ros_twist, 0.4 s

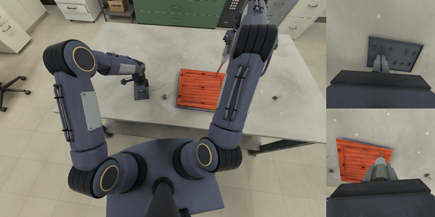R 560 -462 214, 0 0 -100, -2 -100 0, 34. L 508 47 15, 0 0 -100, 100 4 0, 2. Base. Camera 36 -11 690, 45 -7 -89, -16 -99 0

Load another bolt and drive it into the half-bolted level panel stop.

right_twist: {linear: {x: -0.004, y: 0.005, z: -0.002}, angular: {x: 0.00, y: 0.00, z: 0.00}}
right_gripper: {position: 0.001}
left_twist: {linear: {x: 0.000, y: 0.000, z: 0.000}, angular: {x: 0.00, y: 0.00, z: 0.00}}
left_gripper: {position: 0.000}
cmd_vel: {linear: {x: 0.000, y: 0.000}, angular: {z: 0.000}}
